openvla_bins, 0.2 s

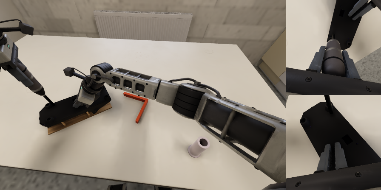R -277 35 517, -68 52 51, -11 -77 63, 9. L -380 -54 405, 1 63 78, 51 66 -54, 35. Base. Head -6 50. Camera 495, 0 -64 -77

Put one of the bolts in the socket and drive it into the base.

128 128 128 128 128 128 22 128 128 128 128 128 128 58 128 128 128 128 128
